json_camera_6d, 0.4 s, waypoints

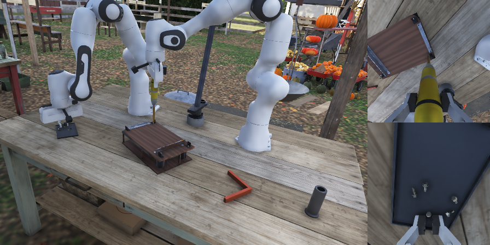R -633 10 1327, -8 90 43, -73 24 -64, 10. L -138 -187 1196, -7 90 43, -29 -43 85, 34. Camera 648, 8 -90 -43
{"right": {"position": [-0.633, 0.010, 1.327], "rotation": [0.674, 0.368, -0.641, -0.734, 0.239, -0.635], "gripper": 0.010}, "left": {"position": [-0.138, -0.187, 1.196], "rotation": [-0.954, 0.070, -0.292, -0.293, -0.430, 0.854], "gripper": 0.034}}

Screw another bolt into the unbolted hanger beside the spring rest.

{"right": {"position": [-0.635, 0.009, 1.329], "rotation": [0.673, 0.369, -0.641, -0.735, 0.238, -0.635], "gripper": 0.000}, "left": {"position": [-0.138, -0.188, 1.196], "rotation": [-0.954, 0.070, -0.291, -0.292, -0.430, 0.854], "gripper": 0.000}}
